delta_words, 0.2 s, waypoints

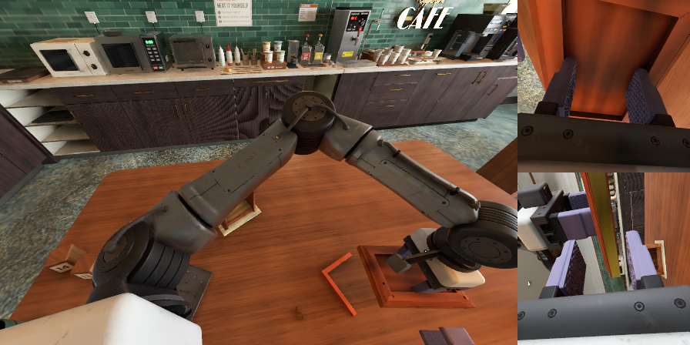R 337 437 21, 3 0 100, 0 100 0, 45. L 340 420 126, -1 100 -1, 2 1 100, 55. Base. Head 74 44. Camera 661, 0 69 72, 100 0 0

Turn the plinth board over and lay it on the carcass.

R right 0 L up 1 open 8 B500500515 E500500
